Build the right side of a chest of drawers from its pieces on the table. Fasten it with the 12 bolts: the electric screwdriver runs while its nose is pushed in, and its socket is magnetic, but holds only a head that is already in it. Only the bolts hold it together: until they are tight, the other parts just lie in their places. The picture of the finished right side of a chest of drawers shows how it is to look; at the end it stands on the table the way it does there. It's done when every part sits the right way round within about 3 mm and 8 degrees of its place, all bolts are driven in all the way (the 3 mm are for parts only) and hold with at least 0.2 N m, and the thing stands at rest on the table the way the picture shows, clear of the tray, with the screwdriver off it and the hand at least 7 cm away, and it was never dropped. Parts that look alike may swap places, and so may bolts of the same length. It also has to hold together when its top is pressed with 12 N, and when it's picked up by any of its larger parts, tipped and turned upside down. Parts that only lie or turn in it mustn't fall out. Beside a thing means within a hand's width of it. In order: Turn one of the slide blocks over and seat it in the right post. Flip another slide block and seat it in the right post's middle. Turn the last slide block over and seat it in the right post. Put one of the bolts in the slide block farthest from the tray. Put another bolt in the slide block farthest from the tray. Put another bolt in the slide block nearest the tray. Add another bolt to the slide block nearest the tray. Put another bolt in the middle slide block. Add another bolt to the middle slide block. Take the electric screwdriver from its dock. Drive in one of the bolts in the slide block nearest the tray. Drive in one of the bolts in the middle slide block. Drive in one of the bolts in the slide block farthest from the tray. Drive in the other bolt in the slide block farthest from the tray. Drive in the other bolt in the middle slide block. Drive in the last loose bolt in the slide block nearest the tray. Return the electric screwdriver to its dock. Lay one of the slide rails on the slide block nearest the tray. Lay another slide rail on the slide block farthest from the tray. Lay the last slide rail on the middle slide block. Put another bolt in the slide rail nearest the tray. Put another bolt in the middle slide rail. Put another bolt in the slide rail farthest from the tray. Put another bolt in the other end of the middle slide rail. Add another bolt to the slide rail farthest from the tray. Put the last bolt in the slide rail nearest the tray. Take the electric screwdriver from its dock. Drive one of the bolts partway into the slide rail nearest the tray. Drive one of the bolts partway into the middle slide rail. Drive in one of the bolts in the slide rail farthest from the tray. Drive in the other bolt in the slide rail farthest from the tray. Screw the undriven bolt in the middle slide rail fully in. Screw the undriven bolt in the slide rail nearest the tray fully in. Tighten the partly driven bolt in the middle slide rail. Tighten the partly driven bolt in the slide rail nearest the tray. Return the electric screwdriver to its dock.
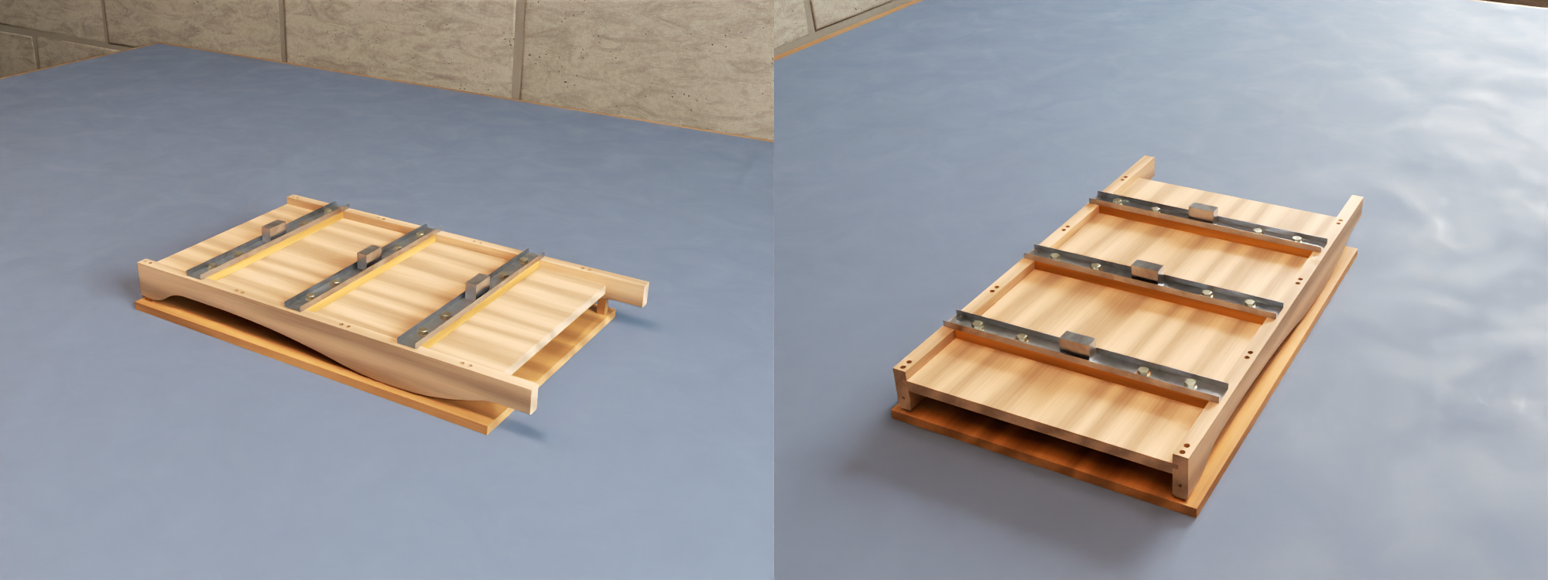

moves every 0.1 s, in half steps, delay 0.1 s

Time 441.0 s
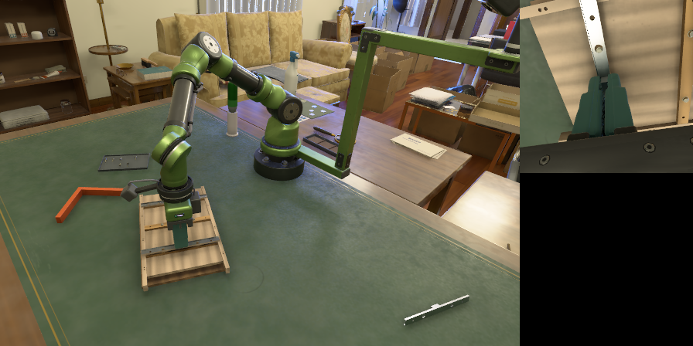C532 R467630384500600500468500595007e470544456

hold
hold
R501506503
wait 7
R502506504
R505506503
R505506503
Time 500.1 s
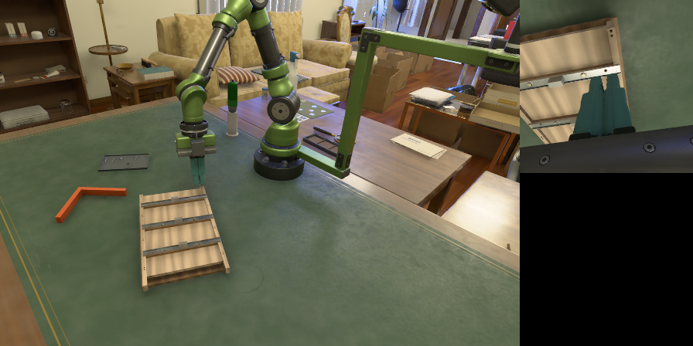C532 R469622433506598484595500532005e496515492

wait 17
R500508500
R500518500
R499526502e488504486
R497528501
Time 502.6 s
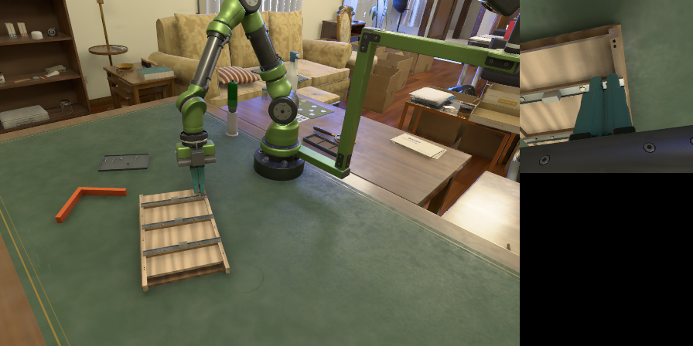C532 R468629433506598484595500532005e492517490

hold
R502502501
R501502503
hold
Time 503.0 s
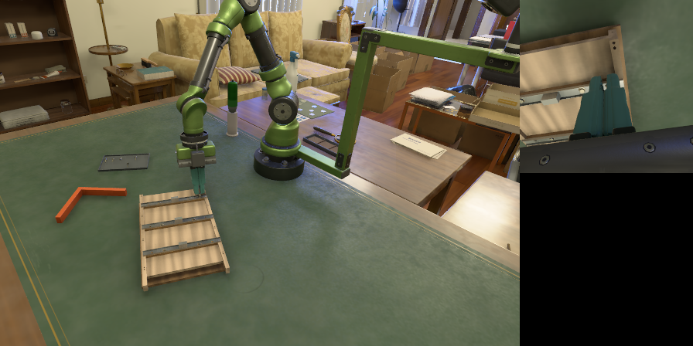C532 R468629433506598484595500532005e491517490

hold
R498500499
R499502497
R501502498
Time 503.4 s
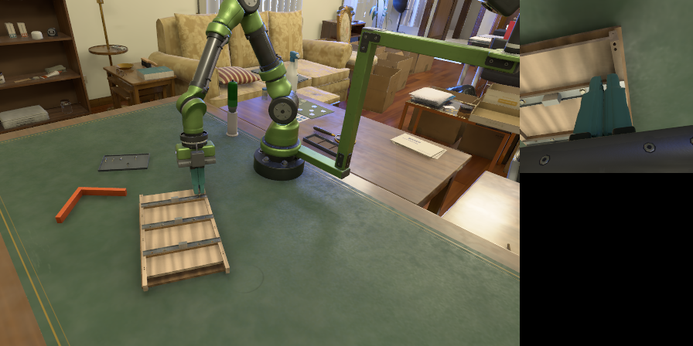C532 R468630433506598484595500532005e491517490

R503500499
R503500502
hold
R500502500
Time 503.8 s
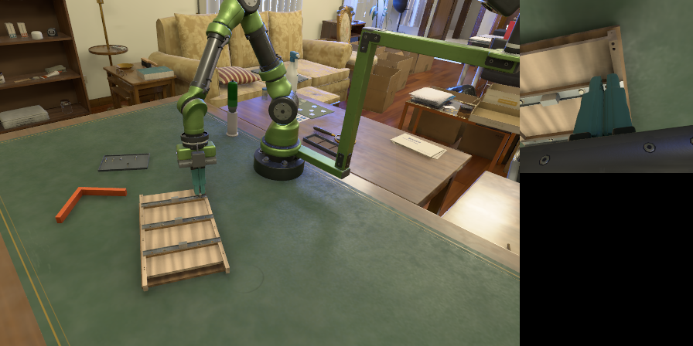C532 R468630433506598484595500532005e491517489

R500502500
hold
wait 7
R498502499
R498504499
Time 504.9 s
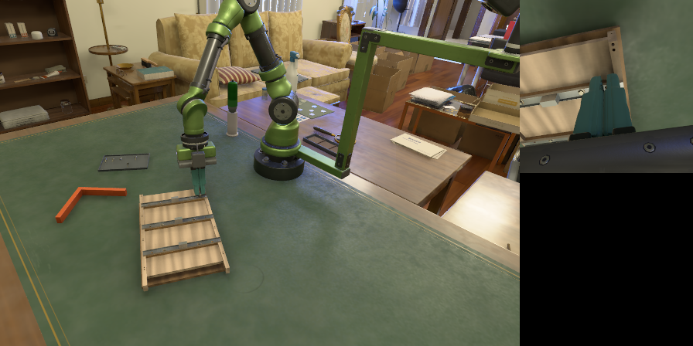C532 R468630433506598484595500532005e491518489

R497504501
R498504503
R501506503
R502506504
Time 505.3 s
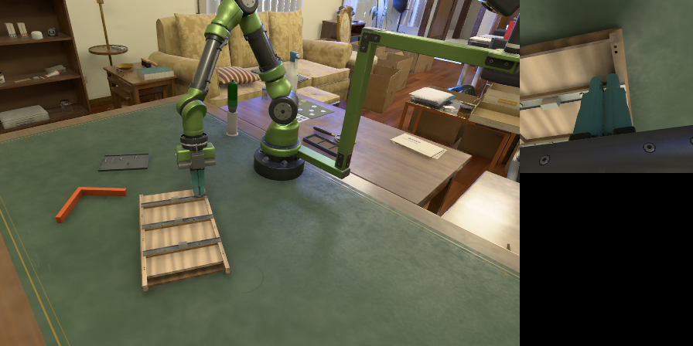C532 R468631433506598484595500532005e490518489

hold
hold
R502504501502500501500
hold
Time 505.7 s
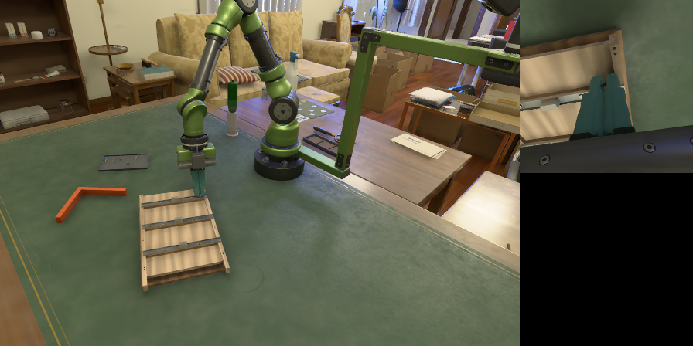C532 R468631433506598483595500532005e490518490

hold
hold
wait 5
R502504501498500499500
R503504499
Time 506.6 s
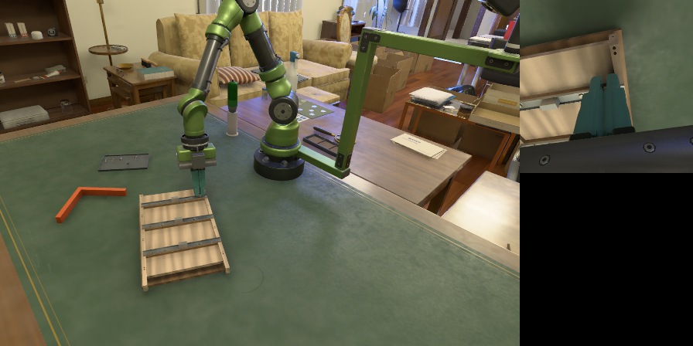C532 R468631433505598484595500532005e490518489

R501504498498500499500
R499504497498500499500
R501504498497500498500
R503504499
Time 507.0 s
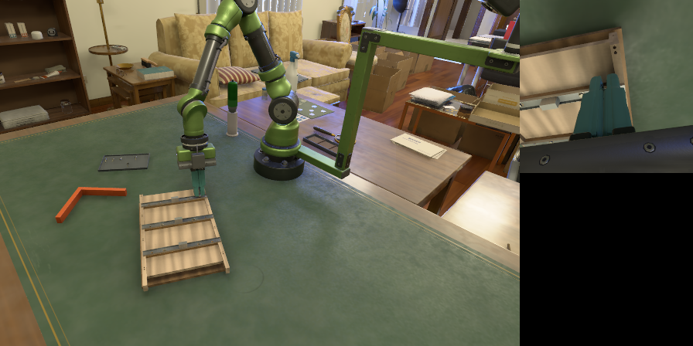C532 R468631433506598481595500532005e490518490

hold
hold
hold
hold
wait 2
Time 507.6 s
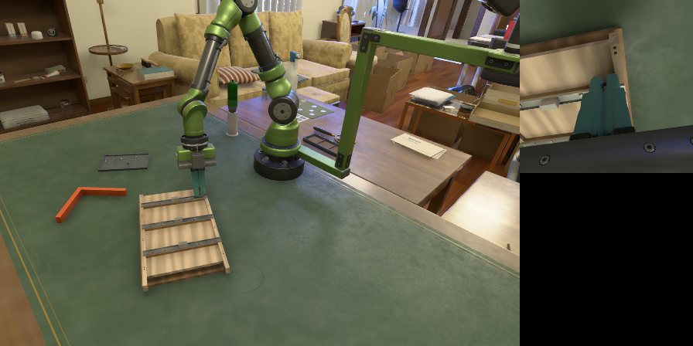C532 R468631433506598481595500532005e489518490

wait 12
R502502501
R500502500
R500500500500500500514
R500500500500500500505
hold
hold
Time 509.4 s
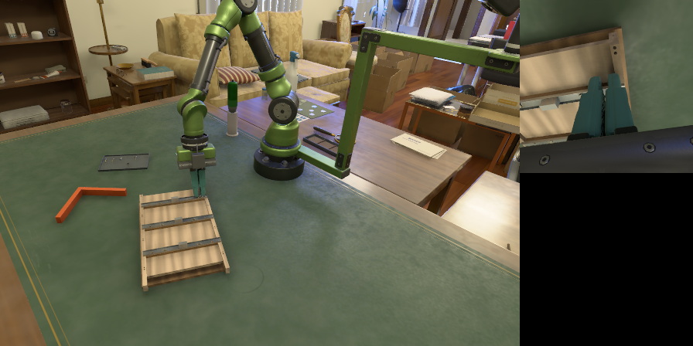C532 R468632433506598480595500532014e489518491

hold
hold
R500498500
R500492500
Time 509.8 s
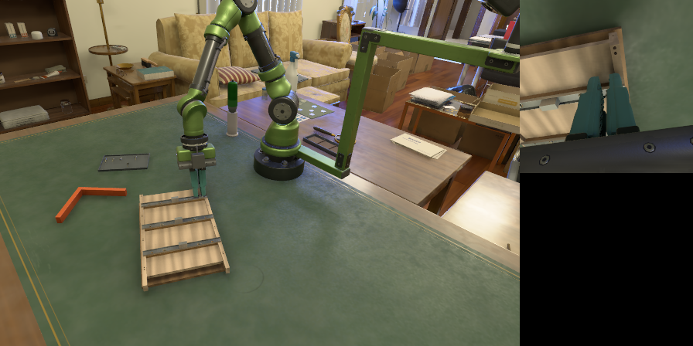C532 R468631433506598480595500532009e489518491

R493484505502500501500e519492495
R480476511508502502500
R459474522518504506500
R434478538530508508500
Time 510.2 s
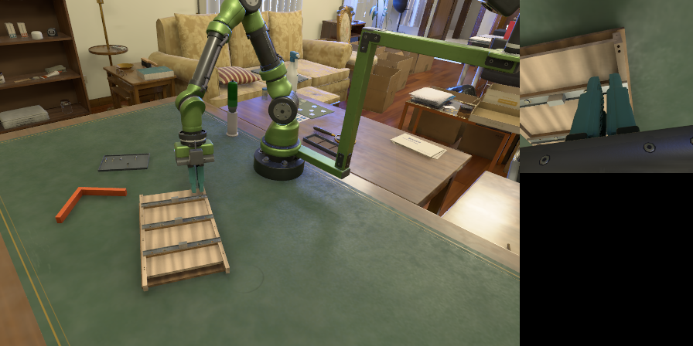C532 R466628434505598483595500532009e493517490

R417484546538510511504
R410492551544510512500
R406498554548512512500
R405504555548512512500
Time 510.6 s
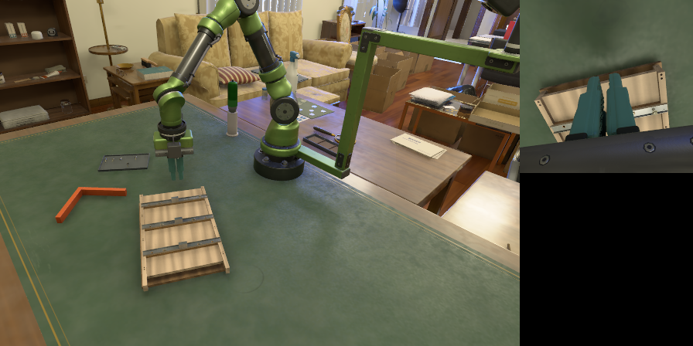C532 R449624443498600509597500525009e489519484

R406506554548510512500
R407508552549510510500
R409510553549512508500
R409512553549512508500
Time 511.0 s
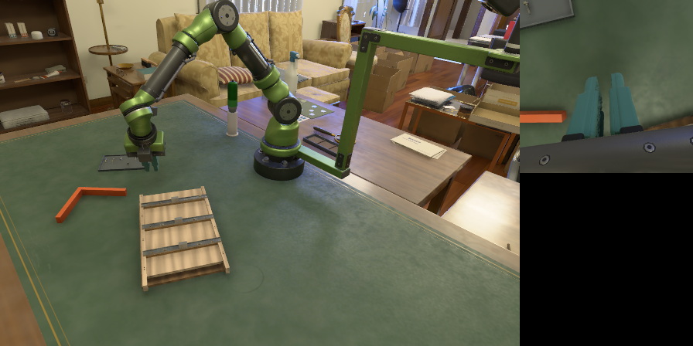C532 R429625455493589545599500517013e477528474

R409514553550510506500
R410516551551510504500
R413518549548510505500
R418518545545508503500
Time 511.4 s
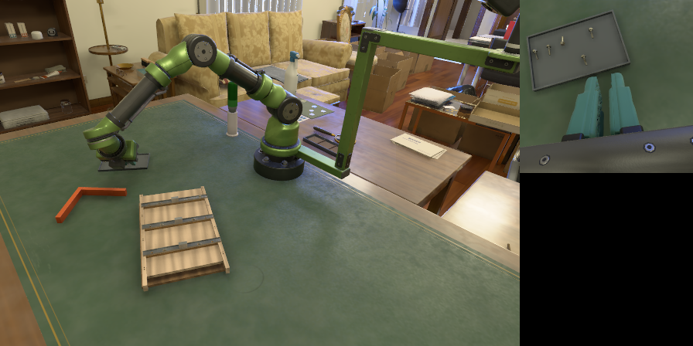C532 R409628466495566575600499507013e465547460

R435518536534506501500
R456516523521504500500
R474510513511500502500
R490506506
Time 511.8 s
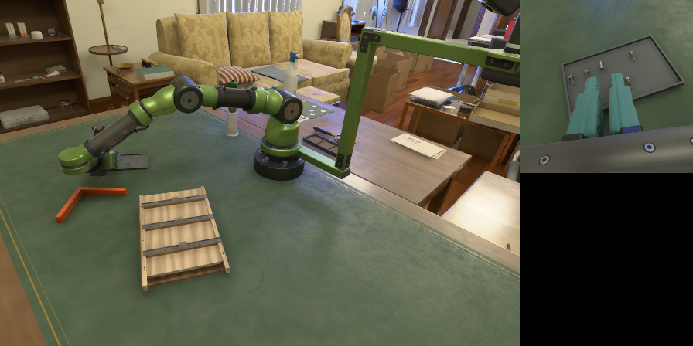C532 R395631474499546589600500501013e459571453

hold
hold
hold
hold
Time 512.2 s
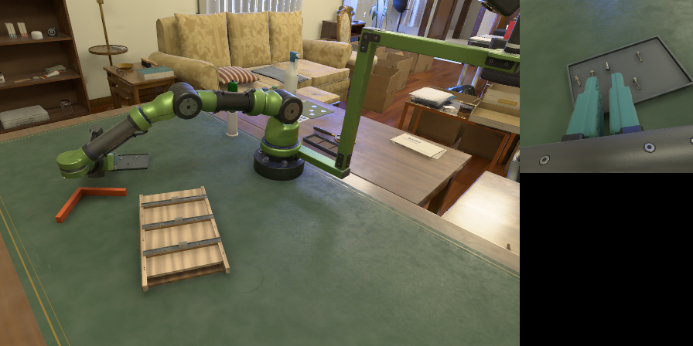C532 R394632474498544590600500502013e458573453

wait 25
R500500507
R500502516501498498500
R500504532501496498500e494474522
R501506545500494500500
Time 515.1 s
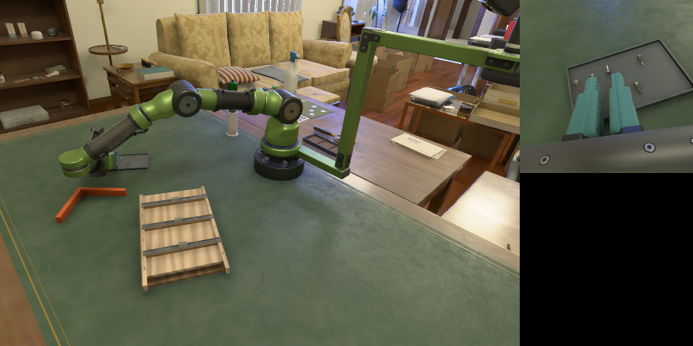C532 R394632477498544590600500503013e458572453

R500510547499494502500
R500514539
R500518528
R501518519
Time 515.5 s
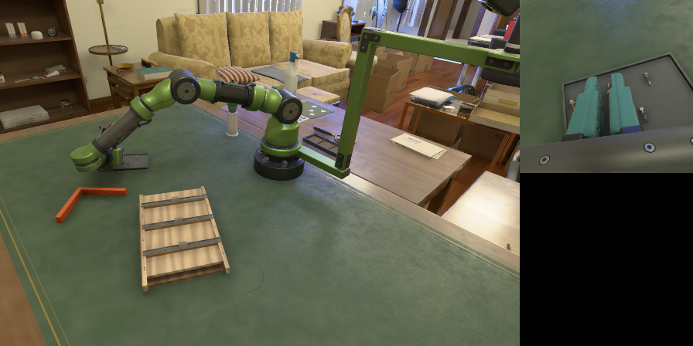C532 R394635486494544590600500506013e457566459

R499514509
R501508503
hold
hold
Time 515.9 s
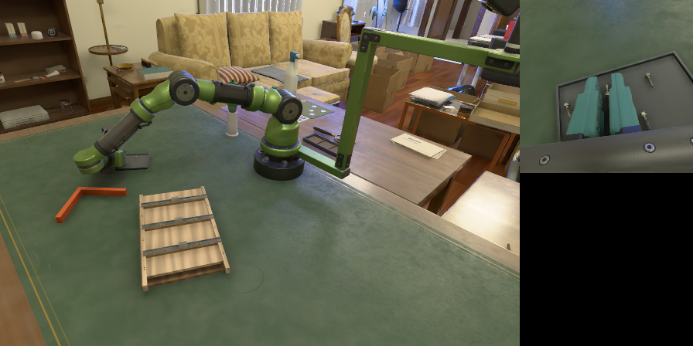C532 R394637488495544590600500506013e456567460

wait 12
R500500500500500500487
hold
hold
hold
hold
hold
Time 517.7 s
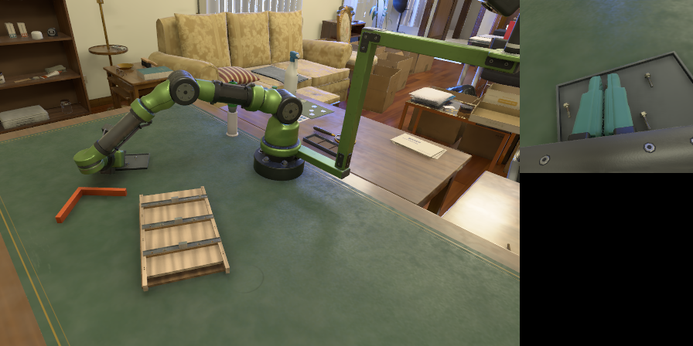C532 R394637488494544590600500506005e456567460

hold
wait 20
R500496500
R502488497
R512474488496498500500
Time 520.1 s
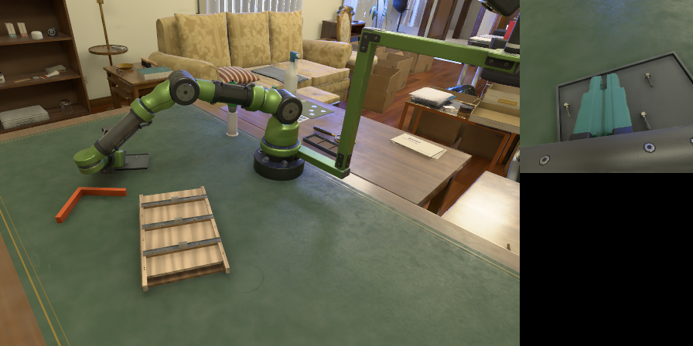C532 R394637488494544590600500506005e456567460

R524464475491498499500
R540460459483496497500
R556460447474496496500
R567460442470496496500
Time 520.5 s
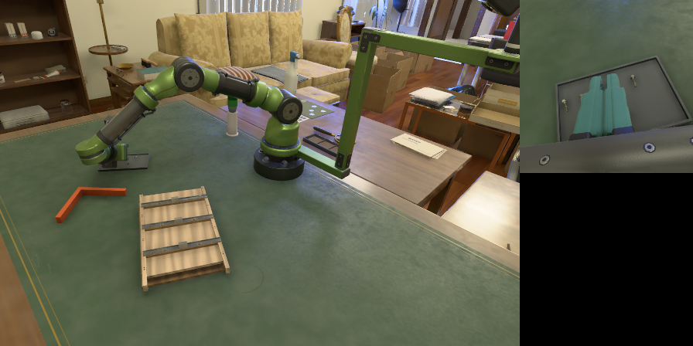C532 R399630483493551586600500508005e460556460

R570466439468494495500e545416531
R570472437467494497500
R570476437467496497500
R571480435466494494500
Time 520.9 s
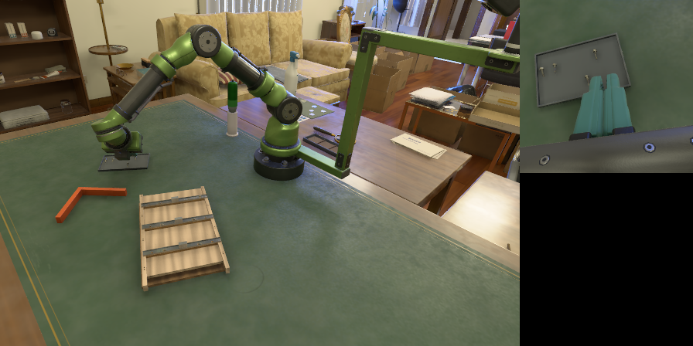C532 R414622469490570571599500514005e471537466

R572482433467494492500
R572486436467494492500
R571488435467494492500
R572492433467494492500e535470527
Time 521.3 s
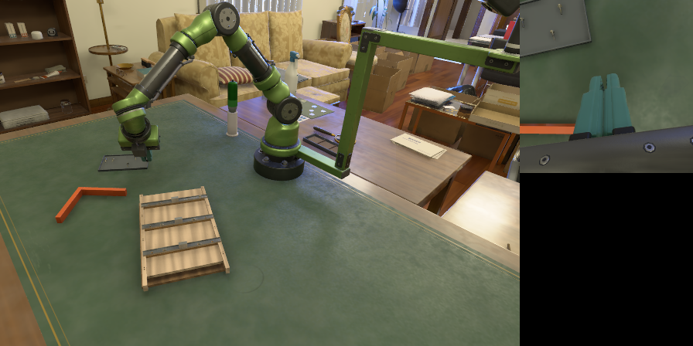C532 R428619457490584554598500518005e481526472

R571496435467494492500
R571498435467494492500
R570498432467494492500
R569500434468494491500
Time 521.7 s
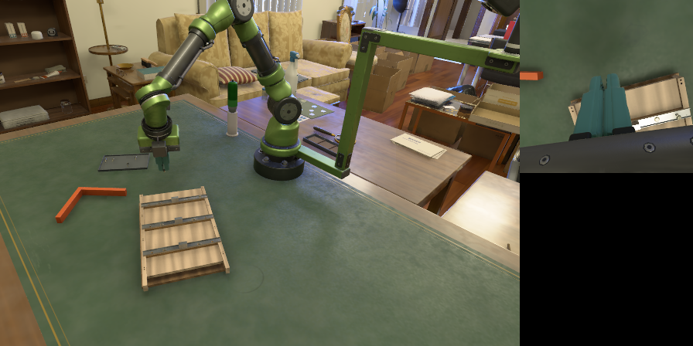C532 R445617441493596528597500523005e489520476

R571504435467494490500
R569508434467492490500
R567510433468492491500
R564514438471494490500
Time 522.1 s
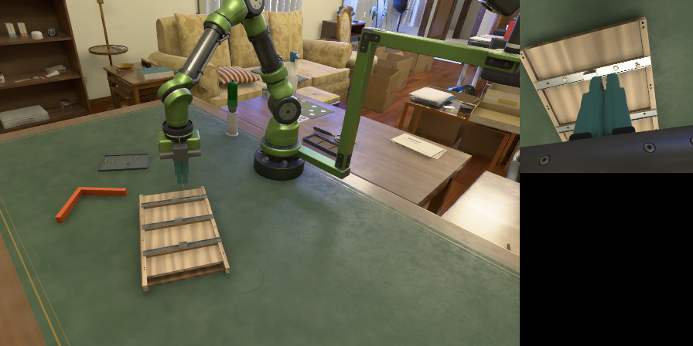C532 R461618426499600504596500528005e494517479

R561518443475496492500
R546516457482496494500
R531512472490498497500
R515506486
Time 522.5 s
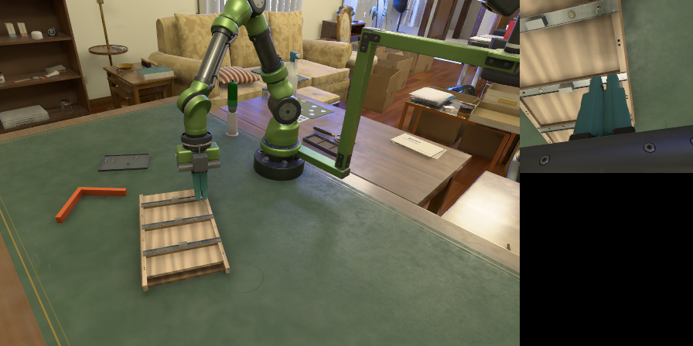C532 R474621414504599486595500532005e495517479

R505502496498500499500
hold
hold
hold
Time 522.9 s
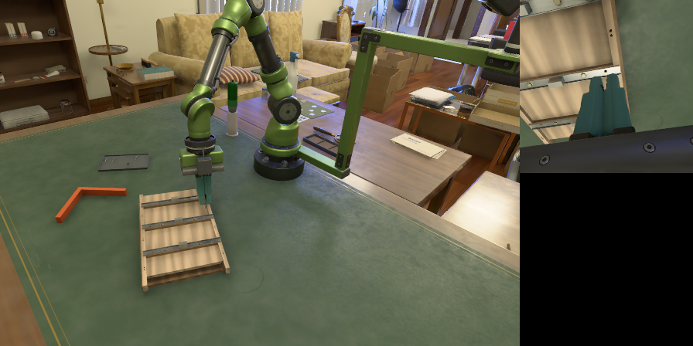C532 R476622412505599484595500532005e494517478

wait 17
R500510500
R500520500
R500528500
R500530500
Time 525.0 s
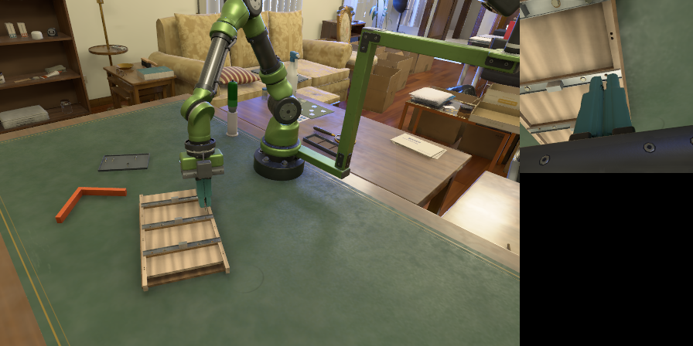C532 R476625412505599484595500532005e493518477

R500522500
R500512500
R498506499
R498504499
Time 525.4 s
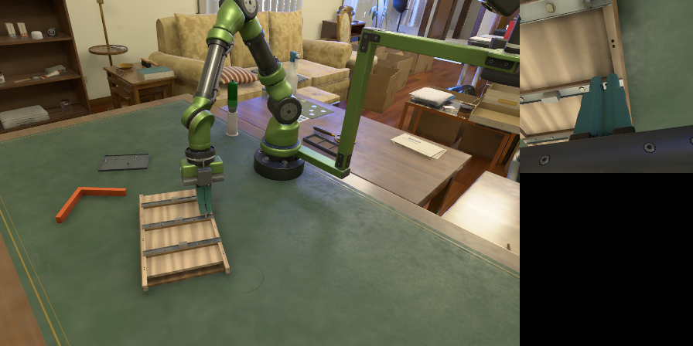C532 R475629412505599484595500532005e490519475

R500502500
R501500503
R501500503
R499500502
